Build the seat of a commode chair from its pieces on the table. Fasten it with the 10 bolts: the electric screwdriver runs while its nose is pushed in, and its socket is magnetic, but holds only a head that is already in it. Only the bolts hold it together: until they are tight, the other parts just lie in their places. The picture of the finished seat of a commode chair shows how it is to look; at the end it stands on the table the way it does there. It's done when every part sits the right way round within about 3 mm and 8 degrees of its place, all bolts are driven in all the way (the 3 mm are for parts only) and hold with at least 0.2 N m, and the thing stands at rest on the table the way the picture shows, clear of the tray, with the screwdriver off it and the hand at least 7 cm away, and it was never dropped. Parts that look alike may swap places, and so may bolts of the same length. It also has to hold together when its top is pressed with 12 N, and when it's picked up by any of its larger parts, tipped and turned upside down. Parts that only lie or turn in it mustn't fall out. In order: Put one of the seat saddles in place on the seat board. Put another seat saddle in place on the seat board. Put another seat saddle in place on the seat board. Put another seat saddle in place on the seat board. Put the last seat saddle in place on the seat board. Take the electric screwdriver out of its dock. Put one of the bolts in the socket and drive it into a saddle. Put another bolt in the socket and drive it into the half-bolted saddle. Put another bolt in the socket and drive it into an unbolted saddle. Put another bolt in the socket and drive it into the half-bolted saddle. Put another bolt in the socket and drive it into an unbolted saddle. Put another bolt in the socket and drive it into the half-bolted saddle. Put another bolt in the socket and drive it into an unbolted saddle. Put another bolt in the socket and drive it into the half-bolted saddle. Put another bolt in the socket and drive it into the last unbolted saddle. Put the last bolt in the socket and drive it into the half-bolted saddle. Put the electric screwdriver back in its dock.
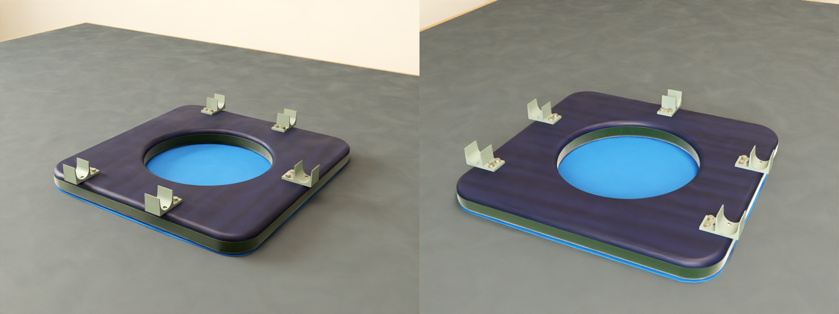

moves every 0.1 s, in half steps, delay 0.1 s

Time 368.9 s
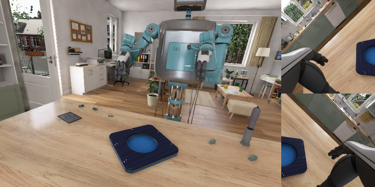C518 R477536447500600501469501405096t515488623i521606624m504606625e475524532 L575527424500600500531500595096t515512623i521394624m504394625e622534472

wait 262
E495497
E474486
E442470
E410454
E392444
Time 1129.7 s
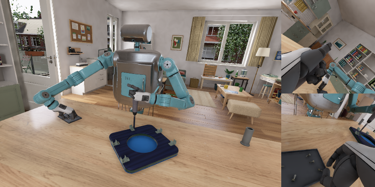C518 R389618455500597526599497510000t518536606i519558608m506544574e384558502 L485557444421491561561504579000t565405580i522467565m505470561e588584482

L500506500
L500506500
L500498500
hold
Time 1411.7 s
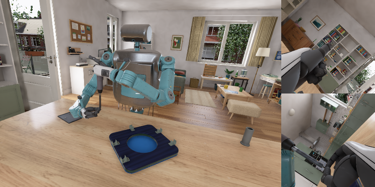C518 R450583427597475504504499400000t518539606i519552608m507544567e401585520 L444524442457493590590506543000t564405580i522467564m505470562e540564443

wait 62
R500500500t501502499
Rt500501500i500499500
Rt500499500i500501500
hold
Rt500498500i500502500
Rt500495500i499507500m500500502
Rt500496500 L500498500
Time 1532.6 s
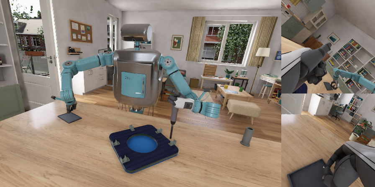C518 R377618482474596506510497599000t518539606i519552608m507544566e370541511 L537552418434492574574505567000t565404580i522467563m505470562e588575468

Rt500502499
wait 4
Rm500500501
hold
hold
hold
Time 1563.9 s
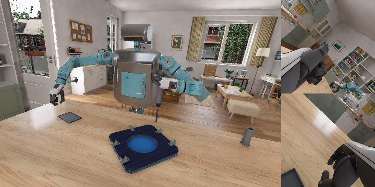C518 R372592457501600500477501403009t517530607i518564608m506543574e363532551 L522530418424492564564504576000t556400578i522467563m505470562e604560467

R498500501501500502500 L577536486499512498500
L561554489499514498500
L542568492499516498500
L524574496499514498500
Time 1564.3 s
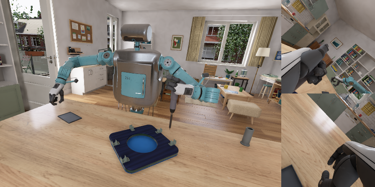C518 R372592457500600500477501403009t517530607i518564608m506543574e363532551 L535539416429492570570504572000t556400578i522467563m505470562e602562467

L512568497497510499500
L506554499497506499500
L502538499
L499526498
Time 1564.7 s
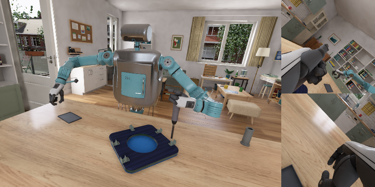C518 R372592457501600501477501403009t517530607i518564608m506543574e363532551 L537553415433492574574504568000t556400578i522467563m505470562e599565466

L499516498
hold
hold
hold
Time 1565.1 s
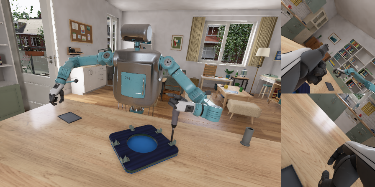C518 R372592457501600501477501403009t517530607i518564608m506543574e363532551 L537555415433492574574504567000t556400578i522467563m505470562e598566466

hold
hold
hold
hold
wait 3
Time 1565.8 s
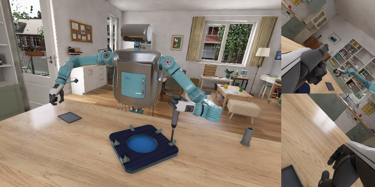C518 R372592457501600501477501403009t517530607i518564608m506543574e363532551 L537555415433492574574504567000t556400578i522467563m505470562e598566466

hold
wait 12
L499500503
L499502503
L499504503
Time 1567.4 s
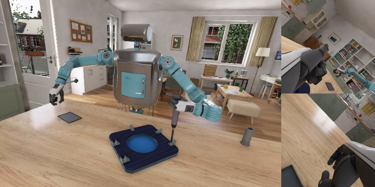C518 R372592457501600501477501403009t517530607i518564608m506543574e363532551 L537555415433492574574504567000t556400578i522467563m505470562e598566466

L501504502
L500504500
L500504500
L500504500
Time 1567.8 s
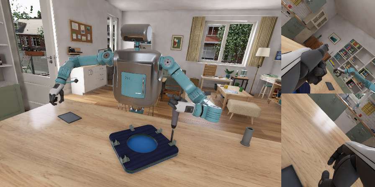C518 R372592457501600501477501403009t517530607i518564608m506543574e363532551 L537556415433492574574504567000t556400578i522467563m505470562e598566466

L502504499
L502504499
L500504500
L500504500
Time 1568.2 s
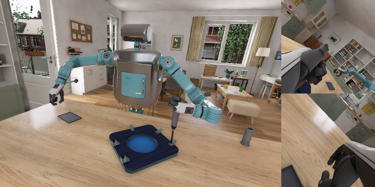C518 R372592457501600501477501403009t517530607i518564608m506543574e363532551 L538557415433492574574504567000t556400578i522467563m505470562e597567466

L500506500
L500506500
L500504500
L501504502
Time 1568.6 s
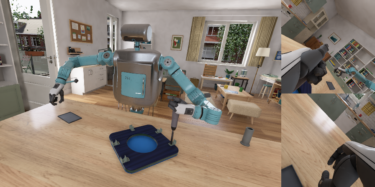C518 R372592457501600501477501403009t517530607i518564608m506543574e363532551 L538558415433492574574504567000t556400578i522467563m505470562e597567466

L501506502
L500498500
L499498498
hold
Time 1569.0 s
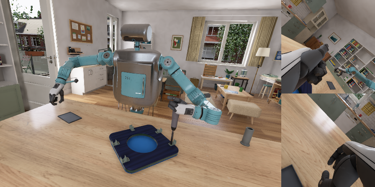C518 R372592457501600501477501403009t517530607i518564608m506543574e363532551 L538559415433493574574504567000t556400578i522467563m505470562e597567466

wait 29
L500504500
L500510500
L500516500
L500514500
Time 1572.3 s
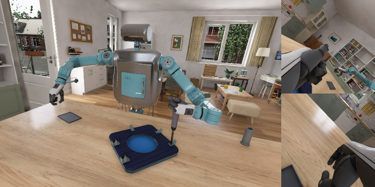C518 R372592457501600501477501403009t517530607i518564608m506543574e363532551 L538559415433493574574505567000t556400578i522467563m505470562e596567466

hold
Lt502501501
L500508500t505502502
L500510500t508504502
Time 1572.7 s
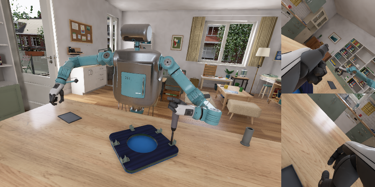C518 R372592457501600501477501403009t517530607i518564608m506543574e363532551 L538560415433494574574505567000t557401578i522467563m505470562e597567466

hold
hold
hold
hold
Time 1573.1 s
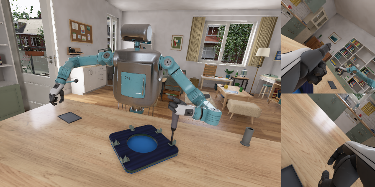C518 R372592457501600501477501403009t517530607i518564608m506543574e363532551 L538560415433495574574505567000t564404580i522467563m505470562e596567466

L500510500
hold
hold
hold
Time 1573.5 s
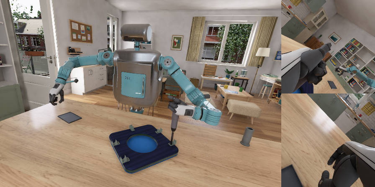C518 R372592457501600501477501403009t517530607i518564608m506543574e363532551 L538560415433495574574505567000t564404580i522467563m505470562e596567466

L499510498
hold
hold
L500510500
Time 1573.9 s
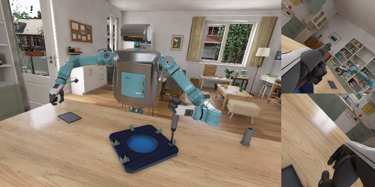C518 R372592457501600501477501403009t517530607i518564608m506543574e363532551 L538561415433495574574505567000t564404580i522467563m505470562e596567466

hold
hold
hold
hold
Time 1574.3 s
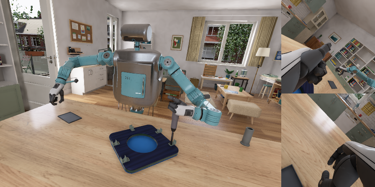C518 R372592457501600501477501403009t517530607i518564608m506543574e363532551 L538561415433495574574505567000t564404580i522467563m505470562e596567466

L500510500
hold
hold
hold
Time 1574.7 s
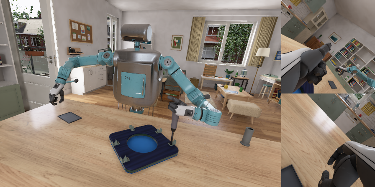C518 R372592457501600501477501403009t517530607i518564608m506543574e363532551 L538561415433495574574505567000t564404580i522467563m505470562e596567466

L500510500
hold
L499510498
L499510498
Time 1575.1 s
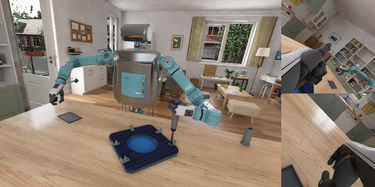C518 R372592457501600500477501403009t517530607i518564608m506543574e363532551 L538561415433495574574505567000t564404580i522467563m505470562e596568466

hold
hold
L500510500t498499500
hold
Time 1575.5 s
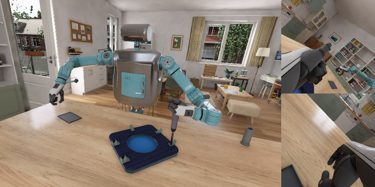C518 R372592457501600500477501403009t517530607i518564608m506543574e363532551 L538561415433495574574505567000t564404580i522466563m505469563e596568466

hold
hold
Lt501500500
Lt501501500e425560503
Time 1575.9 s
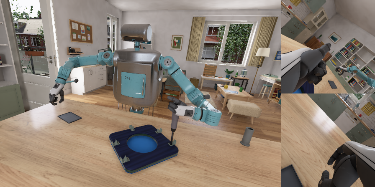C518 R372592457501600500477501403009t517530607i518564608m506543574e363532551 L538561415433495574574505567000t563404580i522466563m505469563e596567466

hold
L499512498507500501500
L500510500
Lt496498499
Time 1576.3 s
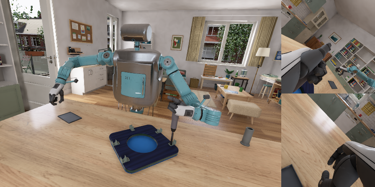C518 R371592457501600500477501403009t517530607i518564608m506543574e363532551 L538561415433495574574505567000t564405580i522466563m505470563e587574466

Lt494497499
Lt493497499
Lt494497499
hold
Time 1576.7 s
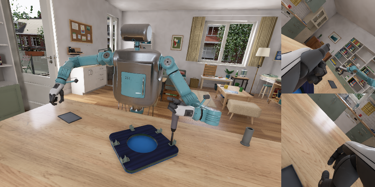C518 R372592457501600501477501403009t517530607i518564608m506543574e363532551 L538561415433495574574505567000t558402579i522466563m505470563e587574466

hold
Lt501500500
Lt505502501
Lt507503501
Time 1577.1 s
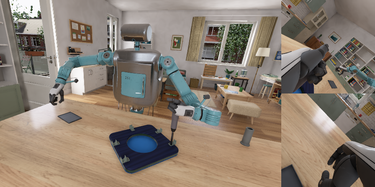C518 R372592457501600500477501403009t517530607i518564608m506543574e363532551 L538561415433495574574505567000t557401578i522466563m505470563e587574466

Lt506503501
hold
hold
hold
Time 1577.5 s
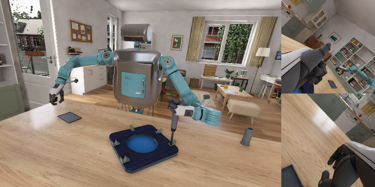C518 R372592457501600500477501403009t517530607i518564608m506543574e363532551 L538561415433495574574505567000t564404579i522466563m505470563e587574466

hold
hold
hold
hold
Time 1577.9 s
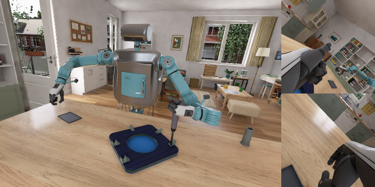C518 R372592457501600500477501403009t517530607i518564608m506543574e363532551 L538561415433495574574505567000t564404579i522466563m505470563e587574466

hold
hold
hold
hold
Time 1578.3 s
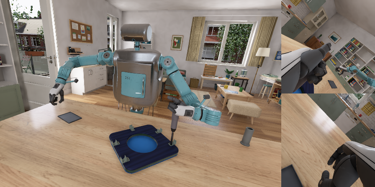C518 R372592457501600500477501403009t517530607i518564608m506543574e363532551 L538561415433495574574505567000t564404579i522466563m505470563e587574466

hold
hold
hold
hold
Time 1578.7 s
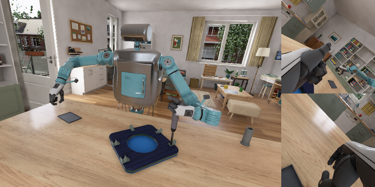C518 R372592457501600500477501403009t517530607i518564608m506543574e363532551 L538561415433495574574505567000t564404579i522466563m505470563e587574466

hold
hold
hold
hold
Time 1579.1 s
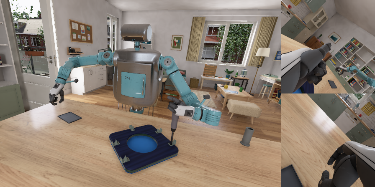C518 R372592457501600500477501403009t517530607i518564608m506543574e363532551 L538561415433495574574505567000t564404579i522466563m505470563e587574466

hold
hold
hold
hold
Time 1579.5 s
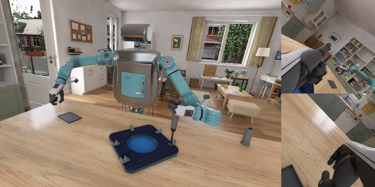C518 R372592457501600500477501403009t517530607i518564608m506543574e363532551 L538561415433495574574505567000t564404579i522466563m505470563e587574466

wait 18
L500506500
L500502500
L502496499t498499500
L501486497t495498499
L501476497t494497499
L501456497t494497499
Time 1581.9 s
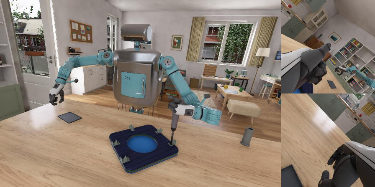C518 R372592457501600501477501403009t517530607i518564608m506543574e363532551 L538558415433493574574504567000t560402579i522467563m505470562e588574466

L500442500t495498499
L500430500
L500422500
L500422500
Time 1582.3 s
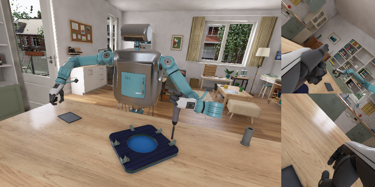C518 R372592457501600501477501403009t517530607i518564608m506543574e363532551 L538547415433493574574504567000t555400578i522467563m505470562e589571463

L500430500
L501448502
L501464502
L500482500
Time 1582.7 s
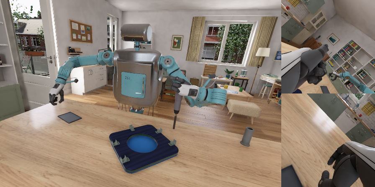C518 R372592457501600501477501403009t517530607i518564608m506543574e363532551 L538533415433493574574504567000t555400578i522467563m505470562e591568461

hold
hold
hold
hold
hold
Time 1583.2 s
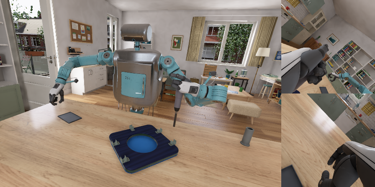C518 R372592457501600501477501403009t517530607i518564608m506543574e363532551 L538532415433492574574504567000t555400578i522467563m505470562e591568461

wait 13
Lm500497495
Li500499499
Lm500498495
hold
hold
hold
Lm501498496
hold
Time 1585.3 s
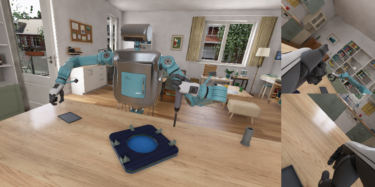C518 R372592457501600501477501403009t517530607i518564608m506543574e363532551 L538532415433492574574504567000t555400578i522467563m505470562e591568461

hold
hold
B499503500
B497508500
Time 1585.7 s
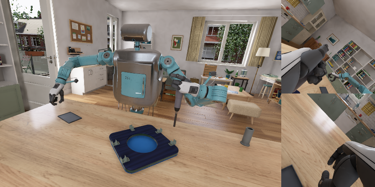C518 R372593457501600501477501403009t517530607i518564608m506543574e363532551 L538532415433492574574504567000t555400578i522467563m505470562e591568461

L503498501 B493515500
B490522500
B488528500
B485534500
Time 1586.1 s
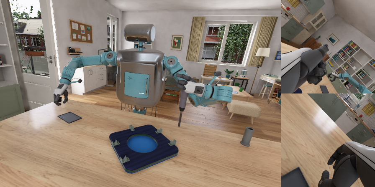C518 R383592458501600501477501403009t517530607i518564608m506543574e373532552 L550532416433492574574504567000t555400578i522467563m505470562e601568462

B482540500
B480545501
B479550501
B477554500
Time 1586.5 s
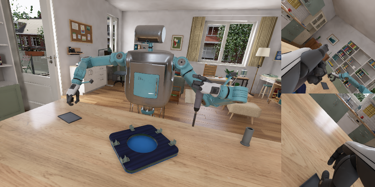C518 R406592460501600501477501403009t517530607i518564608m506543574e394532554 L572532418433492574574504567000t555400578i522467563m505470562e622568464

B475558500
B473560500
B472563500
Li500499499 B472564500
